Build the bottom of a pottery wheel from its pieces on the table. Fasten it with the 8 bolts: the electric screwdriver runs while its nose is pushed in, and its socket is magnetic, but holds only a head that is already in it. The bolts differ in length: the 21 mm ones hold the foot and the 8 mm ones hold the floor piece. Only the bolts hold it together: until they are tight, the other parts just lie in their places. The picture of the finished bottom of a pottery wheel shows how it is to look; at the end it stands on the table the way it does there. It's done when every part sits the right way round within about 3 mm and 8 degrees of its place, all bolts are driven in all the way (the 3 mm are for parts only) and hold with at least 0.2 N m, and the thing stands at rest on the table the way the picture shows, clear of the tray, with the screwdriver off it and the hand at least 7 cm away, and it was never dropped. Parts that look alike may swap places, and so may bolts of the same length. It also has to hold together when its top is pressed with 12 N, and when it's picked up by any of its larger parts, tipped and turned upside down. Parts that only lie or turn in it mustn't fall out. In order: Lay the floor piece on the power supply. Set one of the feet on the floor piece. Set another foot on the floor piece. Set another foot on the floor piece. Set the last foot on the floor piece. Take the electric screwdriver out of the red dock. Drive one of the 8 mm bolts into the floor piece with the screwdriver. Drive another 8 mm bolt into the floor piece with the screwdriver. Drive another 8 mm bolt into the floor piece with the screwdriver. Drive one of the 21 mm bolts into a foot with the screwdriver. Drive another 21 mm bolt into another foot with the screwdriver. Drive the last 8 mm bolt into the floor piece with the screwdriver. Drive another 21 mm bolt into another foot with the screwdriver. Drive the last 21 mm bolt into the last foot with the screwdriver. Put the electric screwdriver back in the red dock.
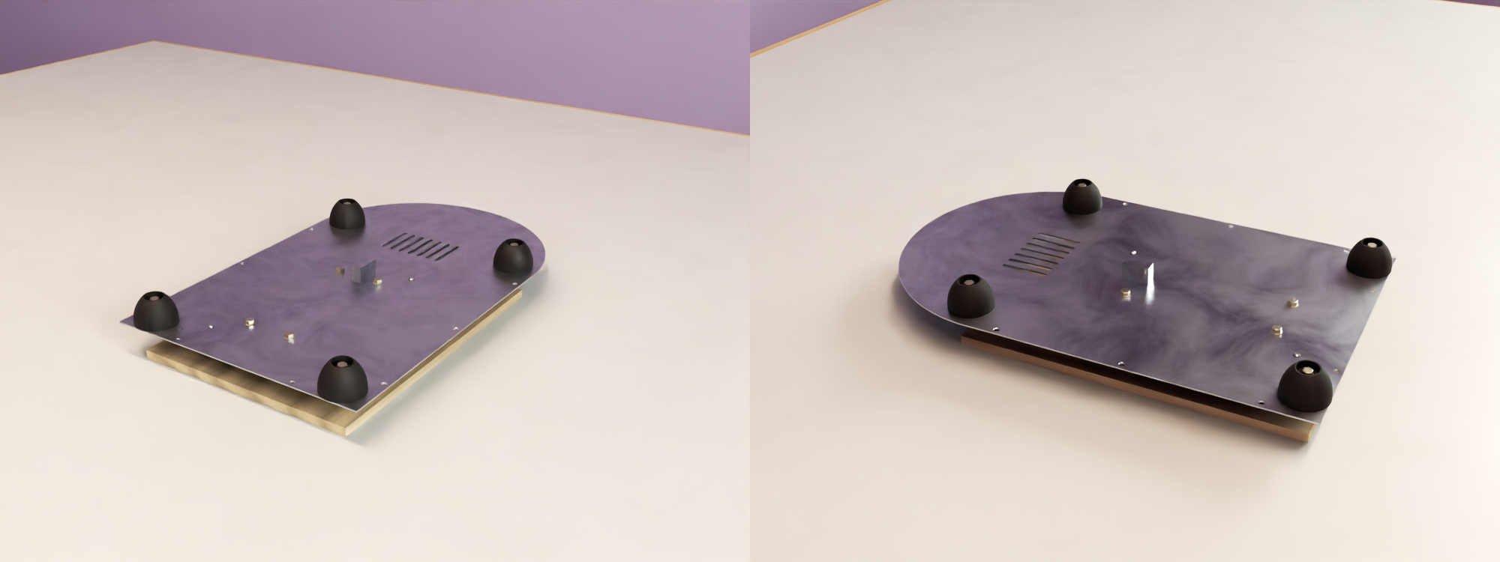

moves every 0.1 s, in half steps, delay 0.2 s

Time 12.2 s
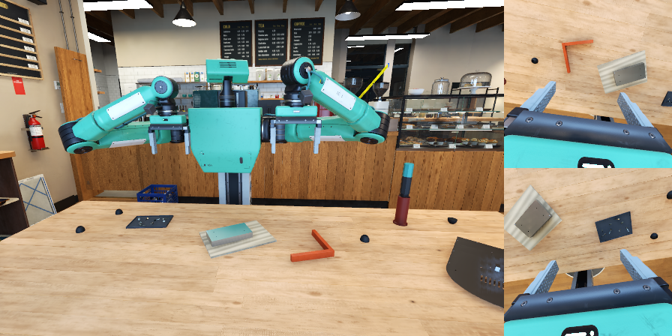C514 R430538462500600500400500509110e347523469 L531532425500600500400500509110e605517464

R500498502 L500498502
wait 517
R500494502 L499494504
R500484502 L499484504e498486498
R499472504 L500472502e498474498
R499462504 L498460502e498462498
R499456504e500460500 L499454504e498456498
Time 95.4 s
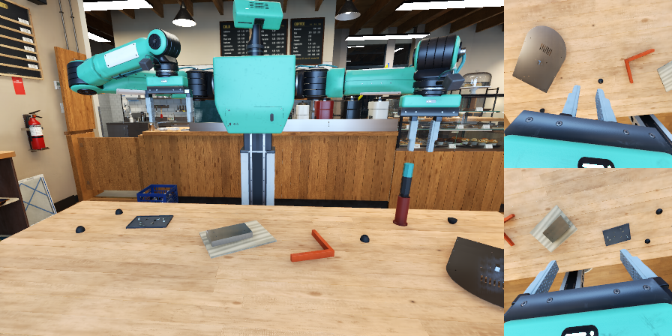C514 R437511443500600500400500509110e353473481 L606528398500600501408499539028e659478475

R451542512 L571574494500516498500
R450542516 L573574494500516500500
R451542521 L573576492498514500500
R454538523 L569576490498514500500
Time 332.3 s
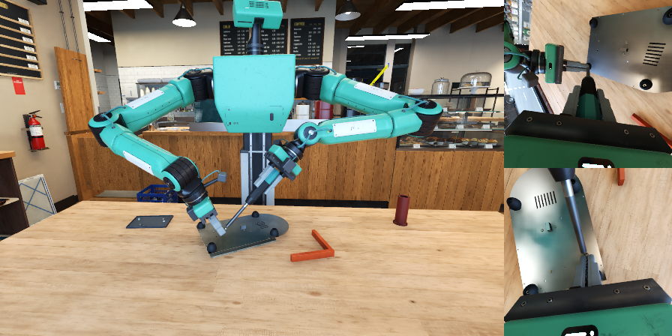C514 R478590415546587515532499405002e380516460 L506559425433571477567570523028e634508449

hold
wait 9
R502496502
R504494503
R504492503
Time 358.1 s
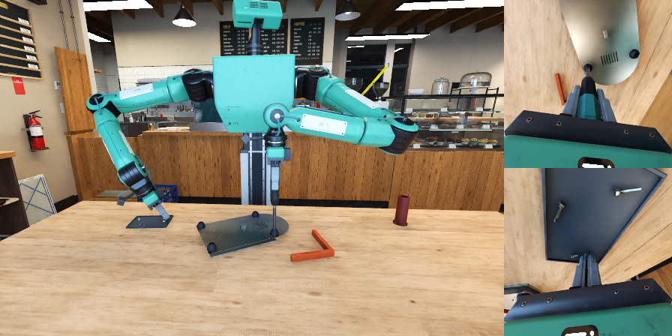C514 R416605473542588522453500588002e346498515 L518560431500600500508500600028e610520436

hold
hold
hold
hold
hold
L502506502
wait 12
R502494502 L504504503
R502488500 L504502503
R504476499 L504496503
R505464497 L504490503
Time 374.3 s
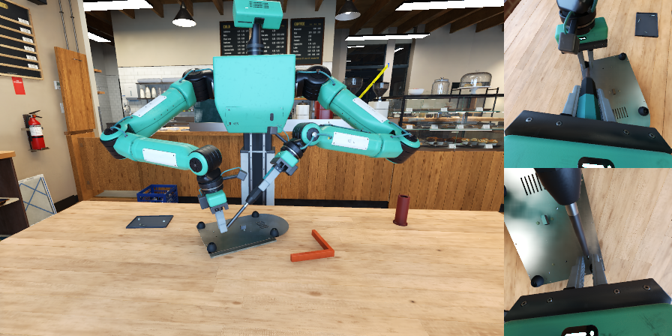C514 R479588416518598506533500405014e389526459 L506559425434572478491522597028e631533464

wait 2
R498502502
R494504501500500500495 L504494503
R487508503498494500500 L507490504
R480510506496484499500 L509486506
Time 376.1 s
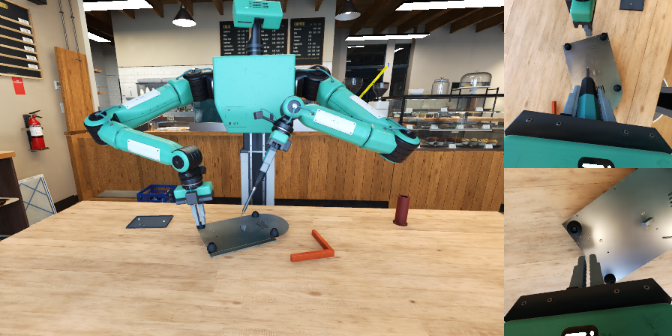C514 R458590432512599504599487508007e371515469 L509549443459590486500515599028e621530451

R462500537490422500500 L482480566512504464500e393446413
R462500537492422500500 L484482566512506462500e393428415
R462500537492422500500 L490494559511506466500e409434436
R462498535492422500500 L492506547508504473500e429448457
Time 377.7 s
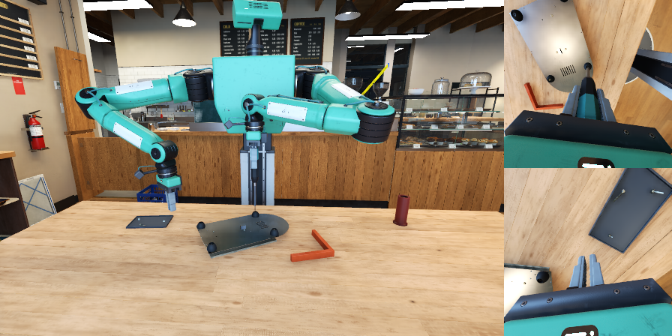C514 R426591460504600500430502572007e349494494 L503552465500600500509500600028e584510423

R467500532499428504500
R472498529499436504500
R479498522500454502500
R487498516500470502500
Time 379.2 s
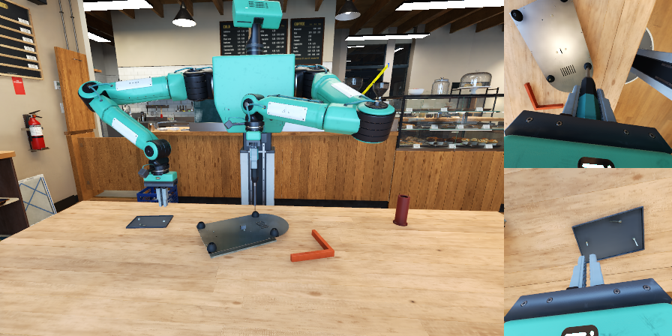C514 R415591469500600500400500507007e345487507 L503552465500600500509500600028e585510423

hold
hold
hold
hold
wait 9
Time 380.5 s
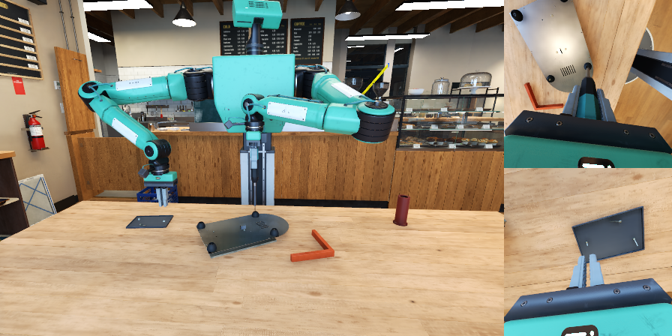C514 R415591469500600500400500507007e345487507 L503552465500600500509500600028e585510423

hold
hold
hold
hold
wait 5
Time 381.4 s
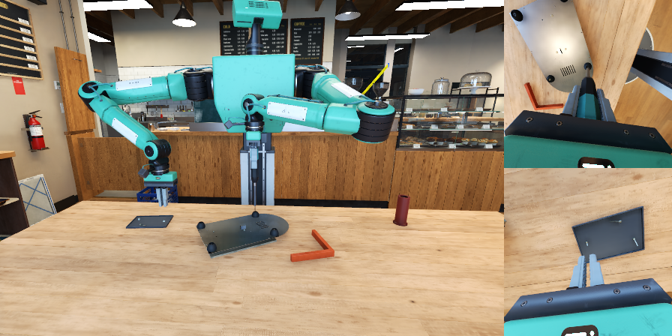C514 R415591469500600500400500507007e345487507 L503552465500600500509500600028e585510423

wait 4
L504498501
L504502501
L504504503
L501506504
L501506504
L502506502
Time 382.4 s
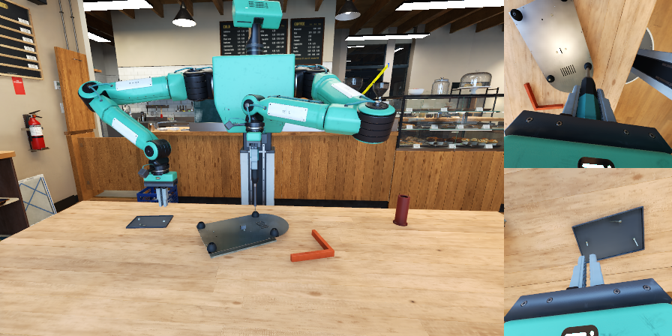C514 R415591469500600500400500507007e345487507 L503553465500600500509500600028e585510423

L504506501
L504506501
L502496502
hold
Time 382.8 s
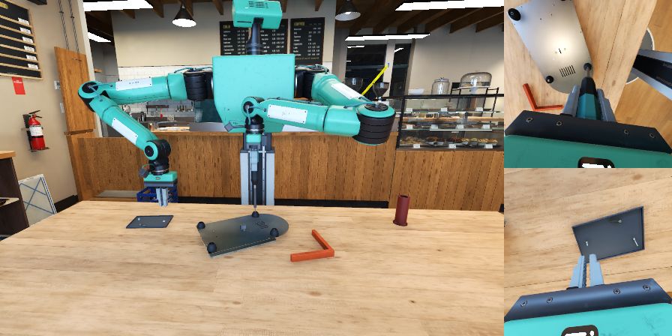C514 R415591470500600500400500507007e345487507 L503554465500600500509500600028e585511423

hold
hold
hold
hold
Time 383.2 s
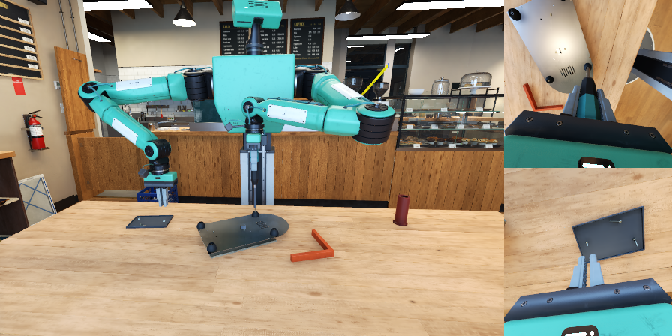C514 R415591469500600500400500507007e345487507 L503554465500600500509500600028e585511423

hold
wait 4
L504498501
L504498499
L505500497
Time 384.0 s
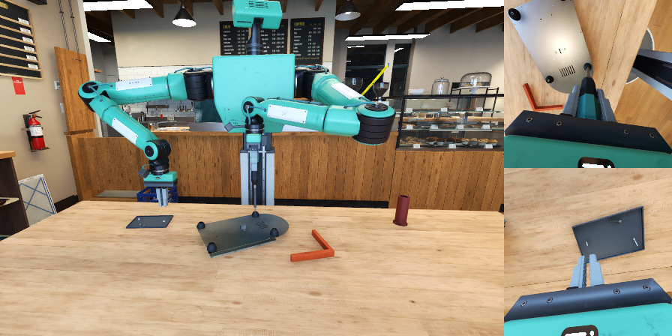C514 R415591470500600500400500507007e345487507 L503554465500600500509500600028e585511423

hold
hold
L501498504
hold
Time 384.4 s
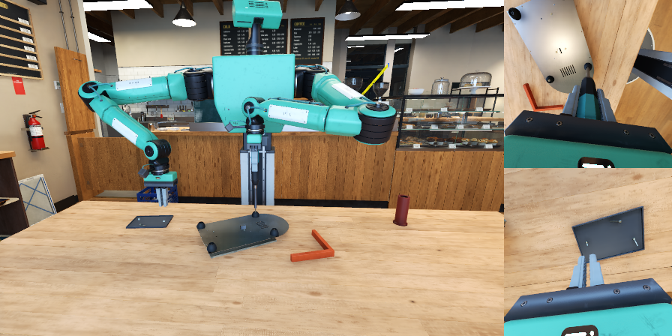C514 R415591470500600500400500507007e345487507 L503554465500600500509500600028e586511424

L501500504
L502500502
hold
L502498500
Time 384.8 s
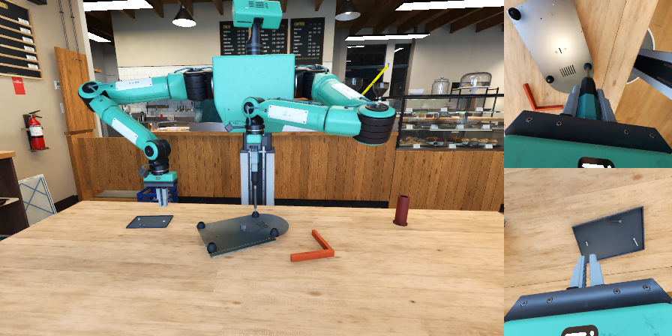C514 R415591470500600500400500507007e345487507 L503555465500600500509500600028e586511424

hold
L502500502
hold
hold
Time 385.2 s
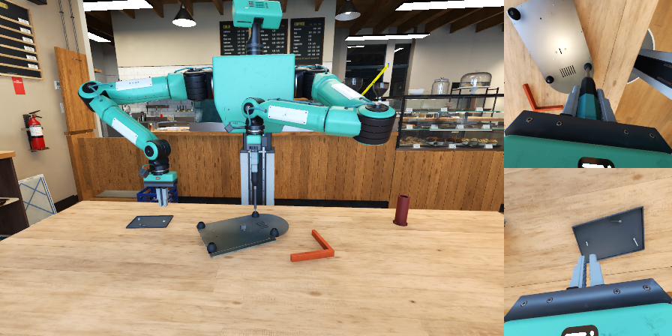C514 R415591469500600500400500507007e345487507 L503555465500600500509500600028e586511424

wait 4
Le503514507
L502498502
L504500503
hold
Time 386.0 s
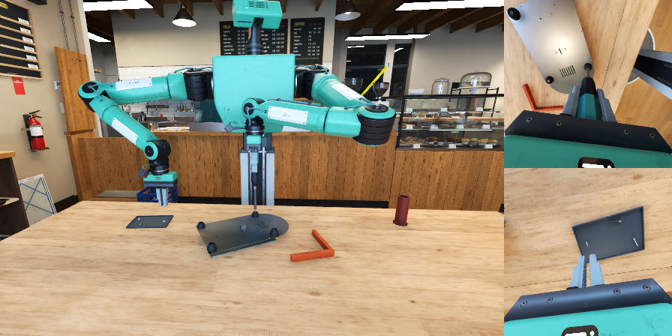C514 R415591469500600500400500507007e345487507 L503555465500600500509500600028e586513425

hold
hold
L502498500
L502500500
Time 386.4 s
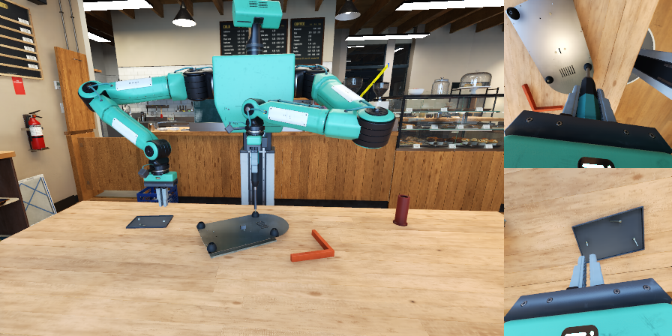C514 R415591470500600500400500507007e345487507 L503556465500600500509500600028e586513425

L502502502
L502504502
L502504502
L502504500
L502504500
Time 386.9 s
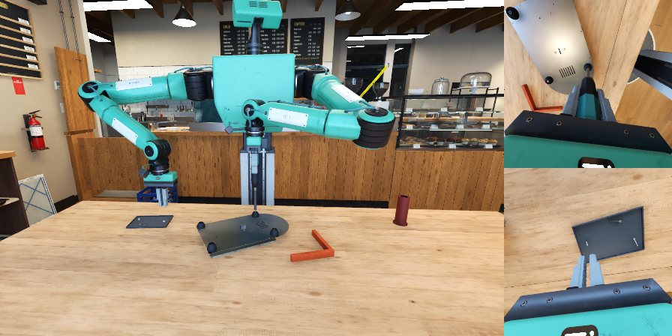C514 R415591470500600500400500507007e345487507 L503557465500600500509500600028e586514425

L502504502
L502498502
hold
hold
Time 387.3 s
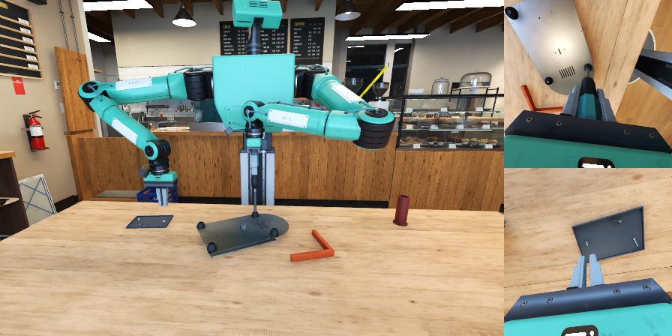C514 R415590470500600500400500507007e345487507 L503558465500600500509500600028e586514425

hold
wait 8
L504498503
L505498505
L505498505
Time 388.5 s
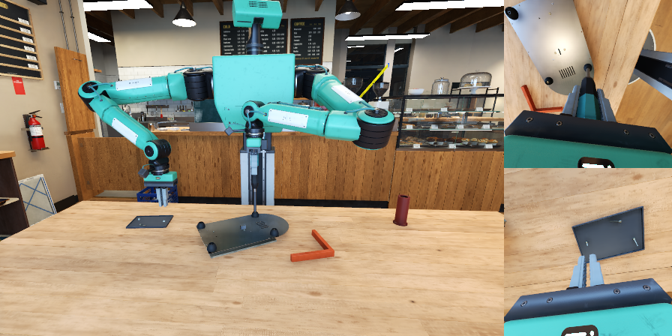C514 R415591469500600500400500507007e345487507 L503558465500600500509500600028e586514425

hold
hold
L502500500
hold
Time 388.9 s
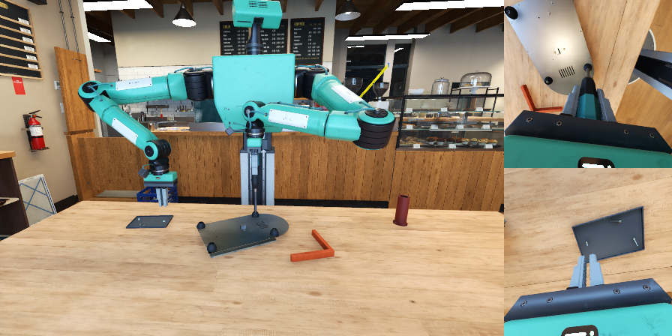C514 R415591470500600500400500507007e345487507 L503558465500600500509500600028e587514425

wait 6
L502498502
hold
hold
hold
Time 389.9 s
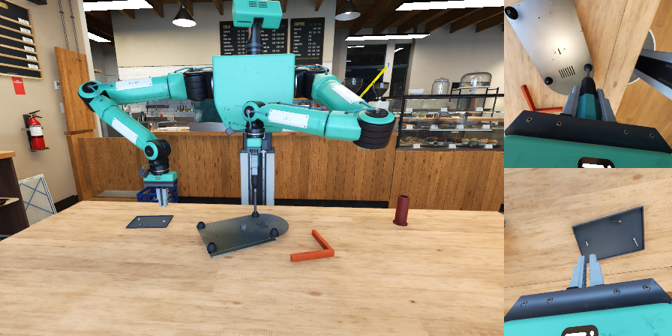C514 R415591470500600500400500507007e345487507 L503558465500600500509500600028e586514425

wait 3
L502500502
hold
hold
L504498501
hold
hold
L502498502
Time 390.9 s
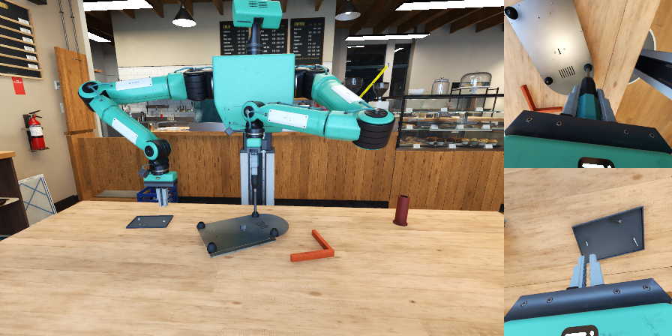C514 R415591470500600500400500507007e345487507 L503558465500600500509500600028e587514425

hold
L502500502
hold
L504498503
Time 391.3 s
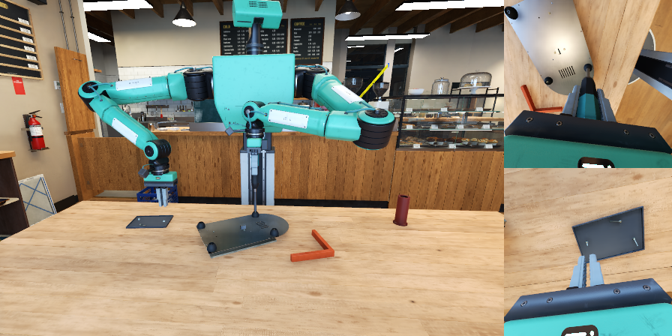C514 R415591470500600500400500507007e345487507 L503558465500600500509500600028e586514425

L502500502
L502504502
L502508502
L504510503
hold
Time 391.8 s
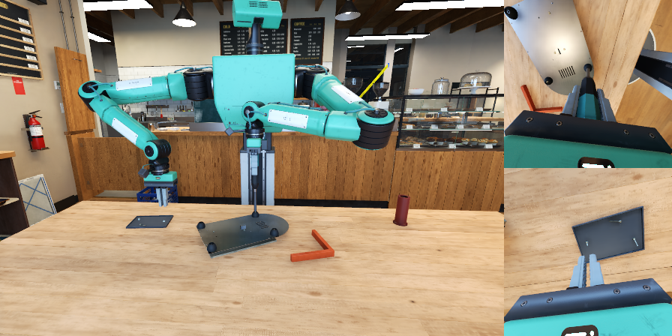C514 R415591470500600500400500507007e345487507 L503558465500600500509500600028e586514425

L502504500
hold
hold
L504506503
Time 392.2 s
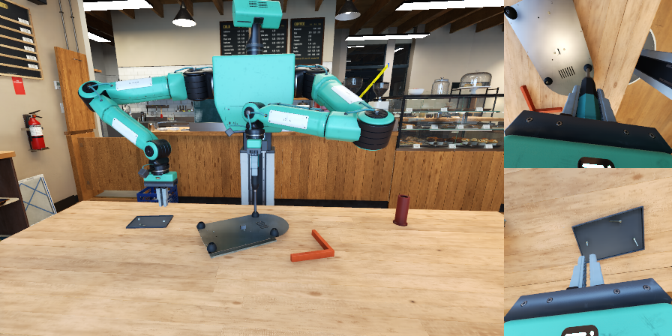C514 R415591470500600500400500507007e345487507 L503559465500600500509500600028e587515425

hold
hold
hold
hold
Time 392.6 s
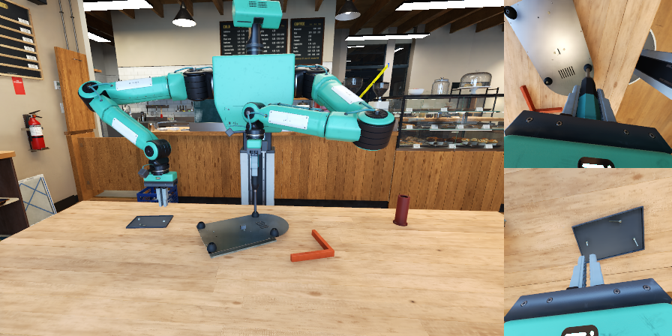C514 R415591470500600500400500507007e345487507 L503559465499600500509500600028e587515426

hold
hold
L502506502
hold
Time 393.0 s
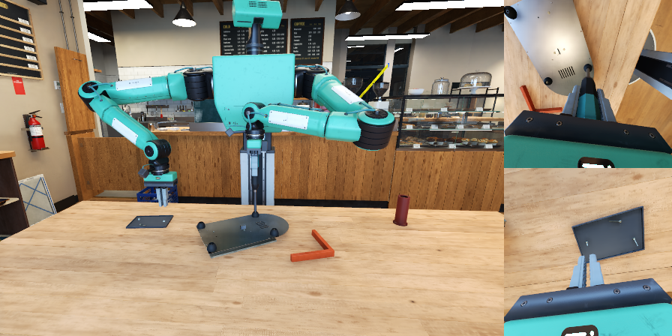C514 R415591470500600500400500507007e345487507 L503559465499600500509500600028e587515426

hold
hold
hold
hold
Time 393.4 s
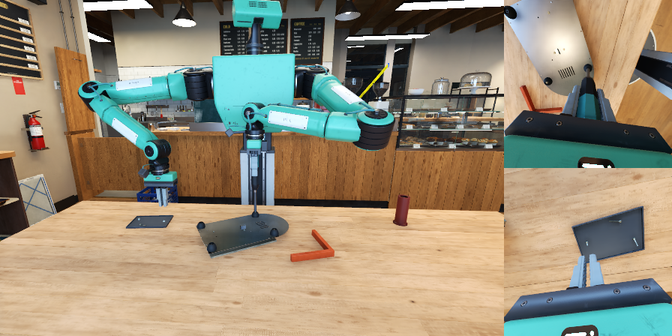C514 R415591470500600500400500507007e345487507 L503559465500600500509500600028e587515426

hold
hold
hold
hold
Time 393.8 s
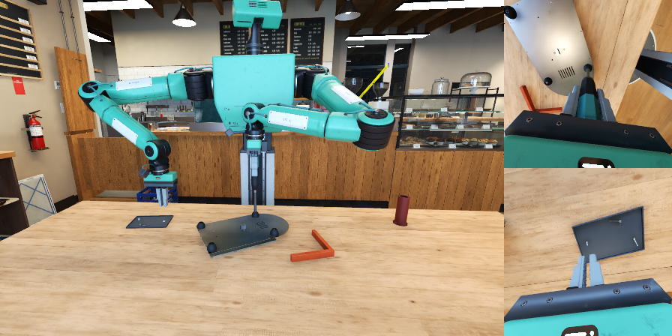C514 R415591470500600500400500507007e345487507 L503559465500600500509500600028e587515426

Le505530515
hold
R502500502500500500504 L504506503
R502506502500496500500
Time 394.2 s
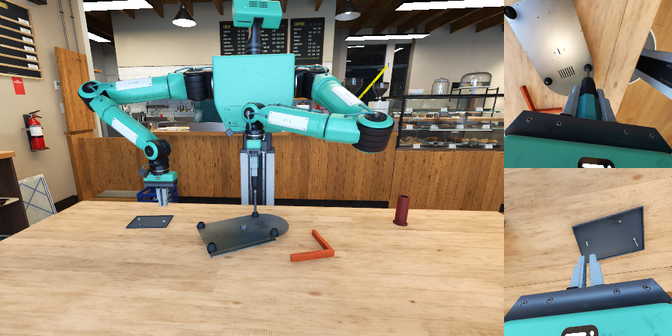C514 R415591470500600500400500507007e345487507 L503559465500600500509500600028e587519427

R502516502500492500500
R500534500500484500500 L502504500502500498500
R500548500500480500500
R498552500500480500500 L502506502
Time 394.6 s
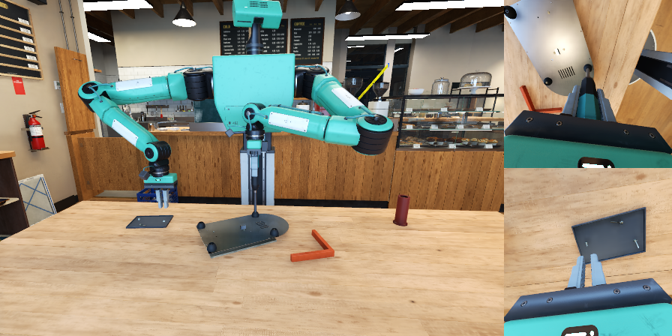C514 R415594470500600500400500501011e346489505 L503559465500600500509500600028e587519427

R500546500498484500500
R500534502500490500500
R502520502 L504504503
R502510502
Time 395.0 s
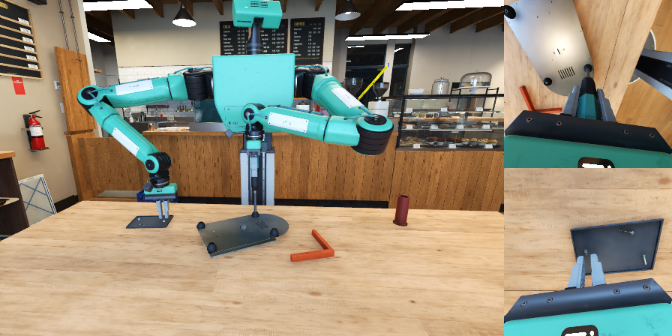C514 R414604469500600500401500489011e348493500 L503560465500600500509500600028e587519427

R504506503 L504506503
hold
hold
R502500500500500500489
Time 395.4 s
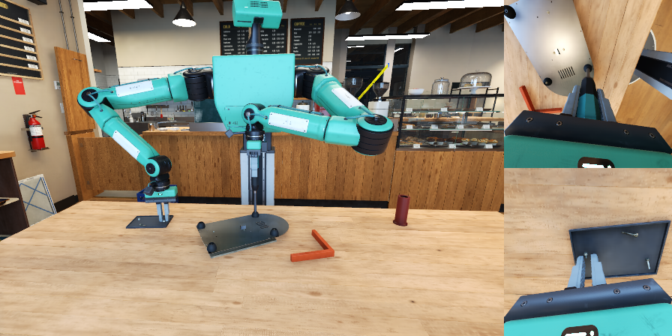C514 R414606470500600500401500489011e348494500 L503560465500600500509500600028e587519428

hold
hold
L504506503
hold
